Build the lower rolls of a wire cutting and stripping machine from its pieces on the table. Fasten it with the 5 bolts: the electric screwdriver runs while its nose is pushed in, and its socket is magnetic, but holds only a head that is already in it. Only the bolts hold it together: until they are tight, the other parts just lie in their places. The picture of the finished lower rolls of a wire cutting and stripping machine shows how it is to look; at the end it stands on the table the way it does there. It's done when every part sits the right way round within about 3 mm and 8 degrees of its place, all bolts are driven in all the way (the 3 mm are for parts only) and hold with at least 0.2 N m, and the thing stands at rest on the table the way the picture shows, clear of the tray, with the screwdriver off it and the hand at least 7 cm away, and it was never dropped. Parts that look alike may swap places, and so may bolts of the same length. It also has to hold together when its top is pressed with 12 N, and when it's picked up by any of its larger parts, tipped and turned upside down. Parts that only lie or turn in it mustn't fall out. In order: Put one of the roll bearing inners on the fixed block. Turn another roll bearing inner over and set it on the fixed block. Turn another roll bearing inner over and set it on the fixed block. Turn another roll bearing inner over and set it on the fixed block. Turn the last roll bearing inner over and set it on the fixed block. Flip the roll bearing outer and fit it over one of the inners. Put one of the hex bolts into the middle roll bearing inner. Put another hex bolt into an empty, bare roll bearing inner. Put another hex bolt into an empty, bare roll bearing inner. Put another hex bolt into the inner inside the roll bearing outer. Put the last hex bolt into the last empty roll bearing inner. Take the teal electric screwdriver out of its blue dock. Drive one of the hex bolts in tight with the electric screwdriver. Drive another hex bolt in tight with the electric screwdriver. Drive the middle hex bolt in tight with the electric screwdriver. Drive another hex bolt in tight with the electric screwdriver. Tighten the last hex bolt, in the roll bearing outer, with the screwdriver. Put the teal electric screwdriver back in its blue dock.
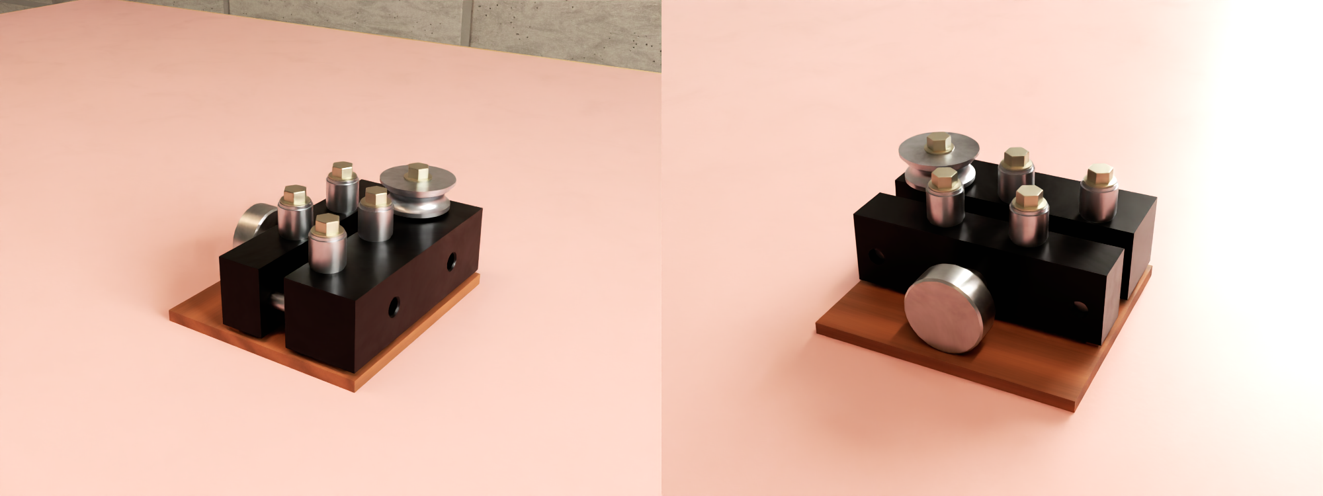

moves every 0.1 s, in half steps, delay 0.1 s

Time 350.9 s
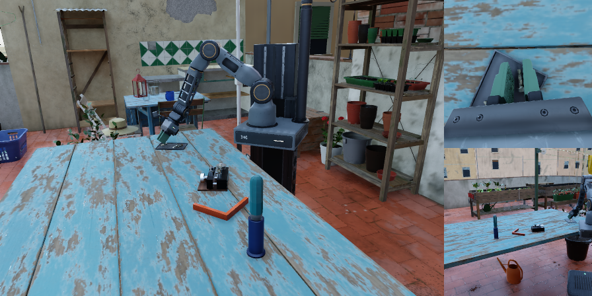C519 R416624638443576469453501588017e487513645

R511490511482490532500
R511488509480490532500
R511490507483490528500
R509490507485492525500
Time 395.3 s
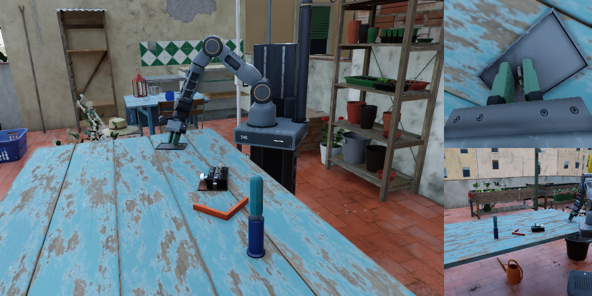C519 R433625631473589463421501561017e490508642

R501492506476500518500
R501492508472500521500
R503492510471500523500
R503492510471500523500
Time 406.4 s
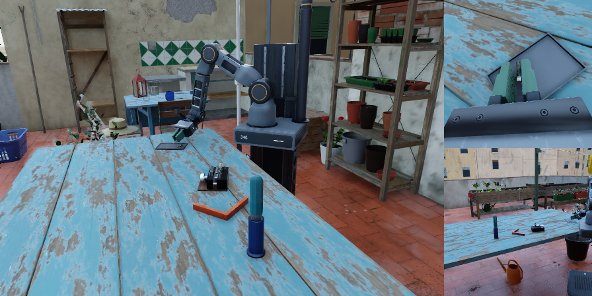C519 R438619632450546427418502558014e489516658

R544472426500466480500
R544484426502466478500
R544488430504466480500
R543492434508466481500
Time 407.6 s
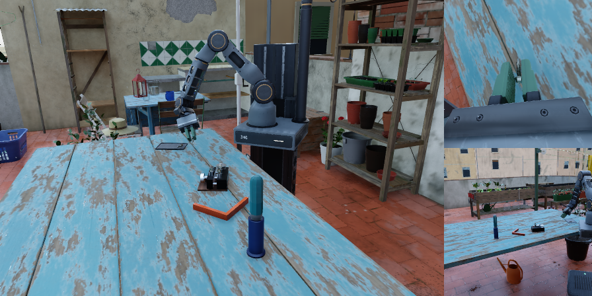C519 R463609594524569431405530497014e496503631

R529494453524468499500
R527494455524468501500
R527494455524470503500
R527492455526472505500
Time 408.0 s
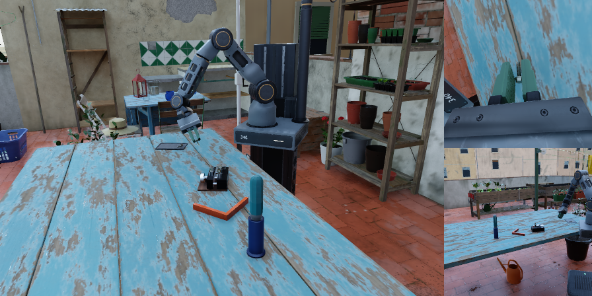C519 R469608585539579452408534481014e499501621

R529492455525472507500
R529494455525472509500
R529494455523472513500
R529494453523472515500
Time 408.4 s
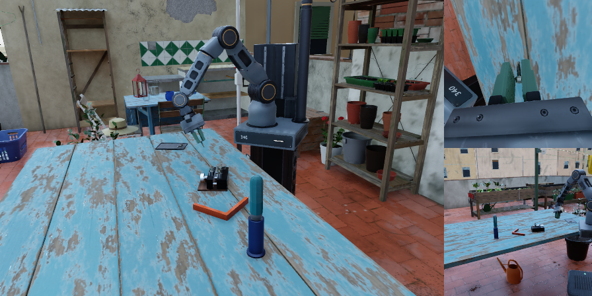C519 R475606575542587476412534468014e504499612

R529492451522472516500
R528492449522474518500
R528492449520474522500
R528492447518476524500
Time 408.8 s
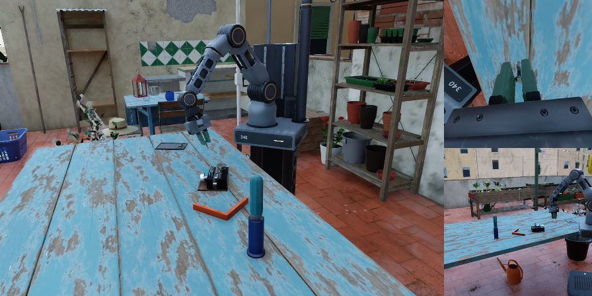C519 R481605565534594499415530456014e511498604

R526490444515476526500
R529488441513476526500
R529488437511476529500
R529488433509476531500
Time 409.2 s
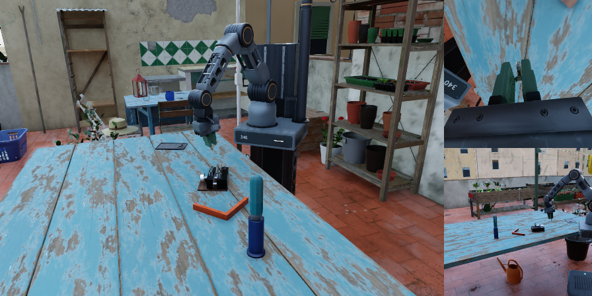C519 R487603554515598514420520444014e519498597

R532490427507476531500
R537496419503478530500
R537504418501478528500
R529518433501482524500
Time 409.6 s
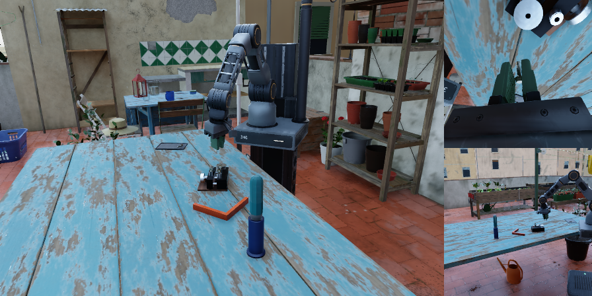C519 R493601539490598520427506432014e527500589

R521530454502488516500
R511534477503494508500
R503528492
R500516500
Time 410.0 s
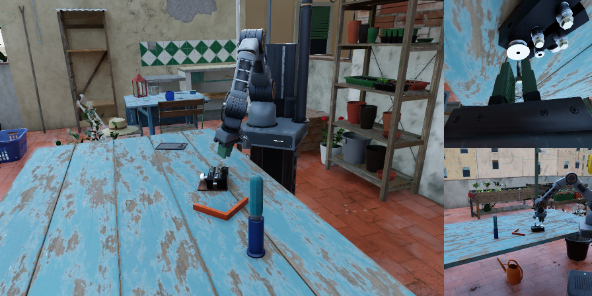C519 R498606528475595520434498425014e531505581

R500506502500500500500
hold
hold
hold
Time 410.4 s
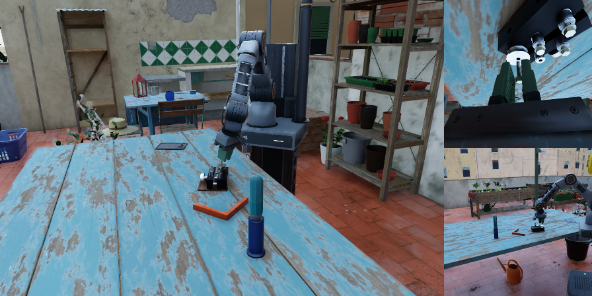C519 R498608528475595520434499425014e530506580

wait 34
R498504498
R498508498
R500508500
R500506500
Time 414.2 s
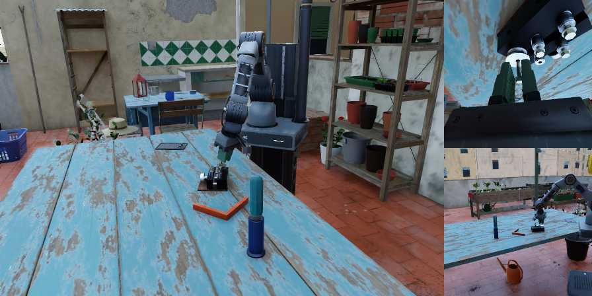C519 R498609528475595520434499425014e530507579

R500504500
R500506500
R500508500
R498510500
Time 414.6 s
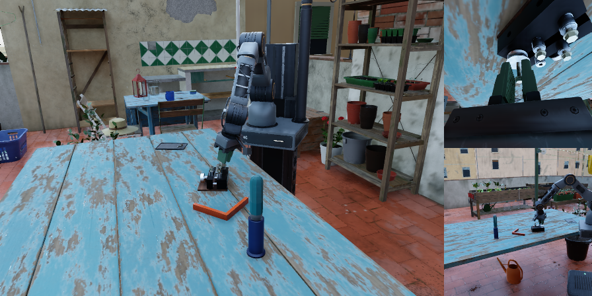C519 R498611528475595520434499425014e530507579

R496512500
R498512502
R500512502
R500510500
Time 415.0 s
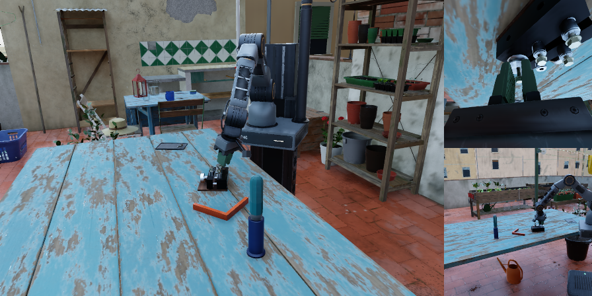C519 R498613528475595520434499425014e529509578

R500508500
hold
R502502500
hold
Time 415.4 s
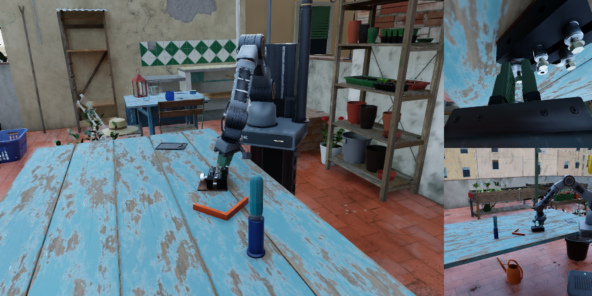C519 R498614528475595520434499425014e529509577

R500500500
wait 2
R500500500502500500514
R500500500502500500505
hold
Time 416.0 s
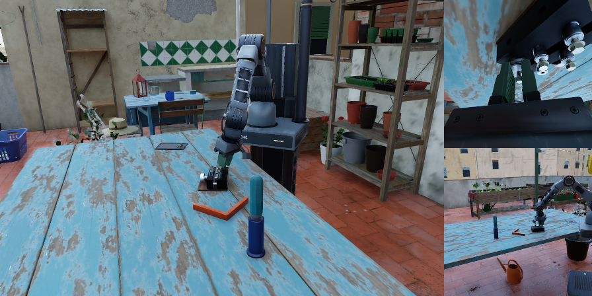C519 R498615528475595521434499425014e529509577

hold
hold
hold
hold
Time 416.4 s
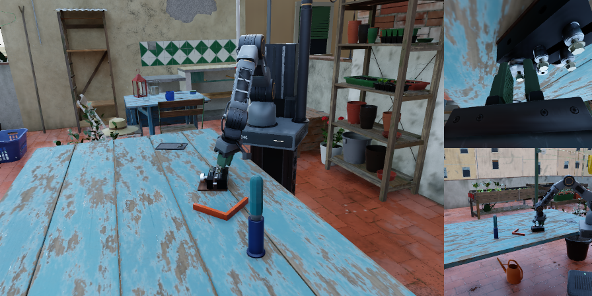C519 R498615528475595521434499425019e529510577

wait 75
R500494500
R498476498
R495458506498502498500
R487446529493510489500
R478450554490516479500
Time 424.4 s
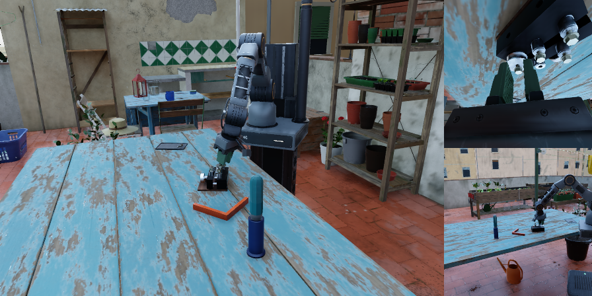C519 R497610528475595521434499425019e530507579

R470468569491522473500
R468488575493524471500
R468500575493526471500
R470504571491526473500
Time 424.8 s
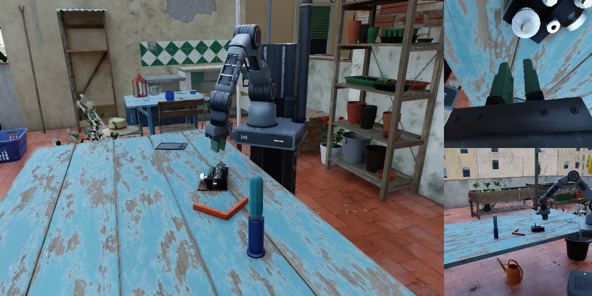C519 R492603541495598517424507435019e525499590

R473504565487528472500
R473504561485528474500
R474504558482526478500
R474506556482526480500
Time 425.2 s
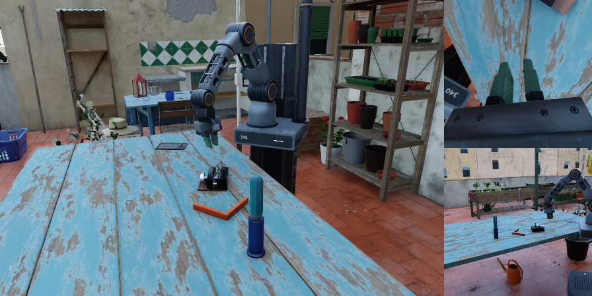C519 R486604555517598506415518450019e518497599

R474506554482528482500
R474506552480530484500
R475504550477530485500
R475504548477530487500
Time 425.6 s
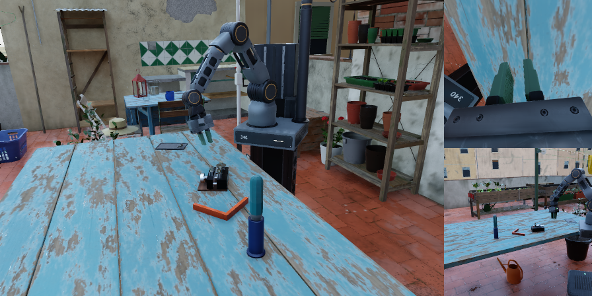C519 R481605566530595488409524465019e513496607

R473504547477530491500
R473506547477532493503
R471506549478532496500
R471506549478532498500
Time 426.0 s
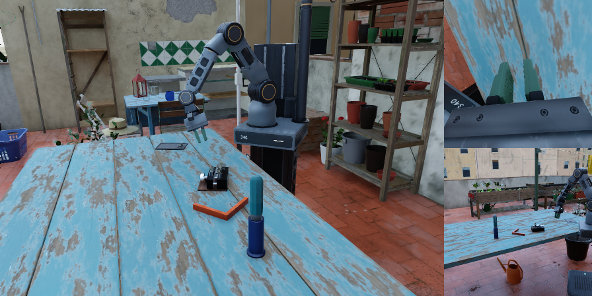C519 R475606576531588465405526481019e508496615

R471504549478532500500
R470502551480534502496
R466502551481534506500
R466504553483534508500
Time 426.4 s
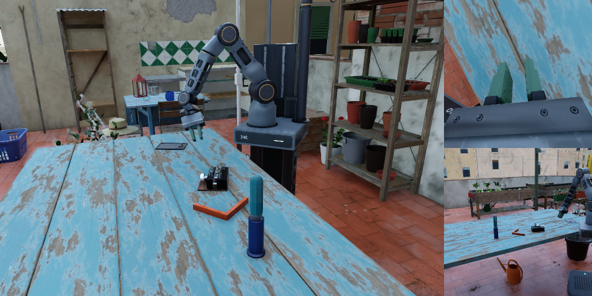C519 R469607586521581445403526500022e505496624

R464506552483534508506
R464506554485536510500
R462506558487536513500
R463504560491536513500
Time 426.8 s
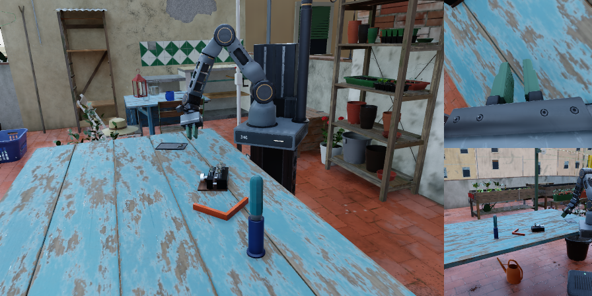C519 R461608597501574432405521522018e503497632

R461504564492536515500
R460504568494536515500
R458506572498536518500
R456512576500536518500
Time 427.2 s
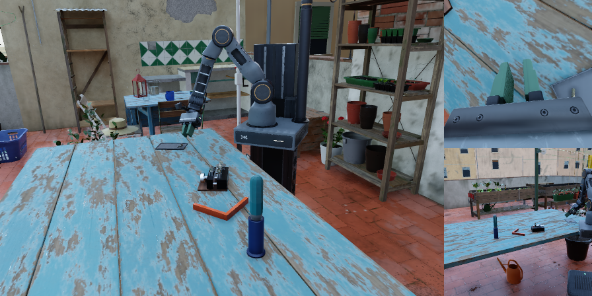C519 R453608610475568431412513545018e502498640

R455520580502534516500
R457528580504534515500
R465540567505528509500
R475546546506520505500
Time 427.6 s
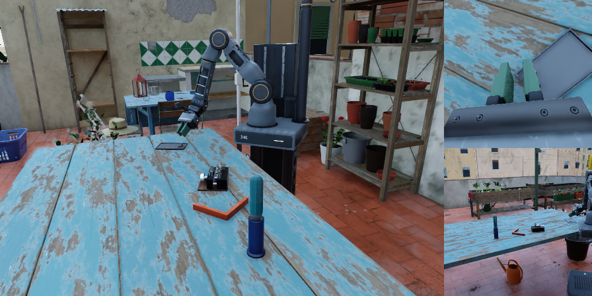C519 R444612626451564441424503565018e499502647

R485542523
R495530508500504500500
R500516500
hold
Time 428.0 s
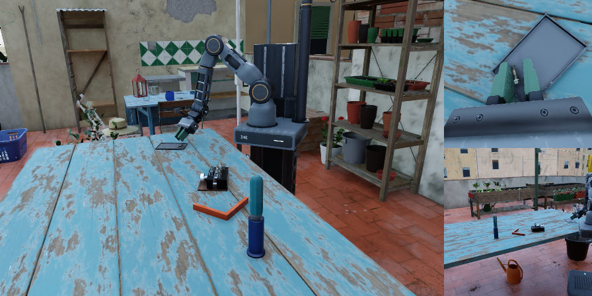C519 R441620633445564447431500572018e493508651

hold
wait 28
R502502498
R505504494
R507506495500498500500
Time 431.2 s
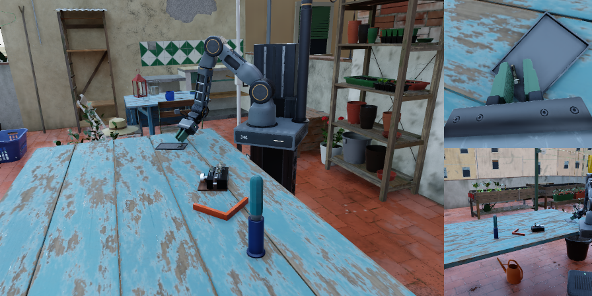C519 R441621633445564447431501572018e492509651

R507506495
R506508497
R504508496500498500500
R502510498
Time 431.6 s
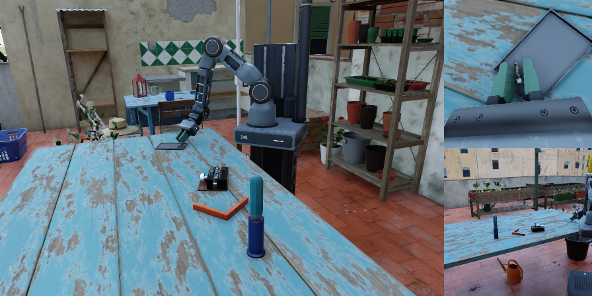C519 R442623631445564446430501572018e492509651

R500510500
R500510500
R498510502
R498508502
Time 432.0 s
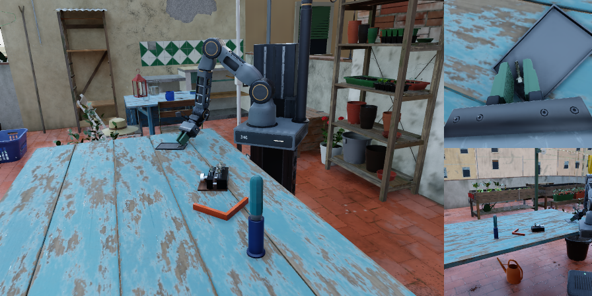C519 R442625631446564446430501571018e490511652

R500506500
R500506498
hold
R500504500
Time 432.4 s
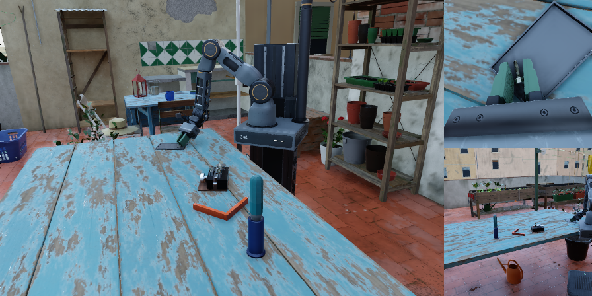C519 R442626631446564446430501571018e489512652

R500504500
R500500500
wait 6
R500500500500500500490
hold
hold
hold
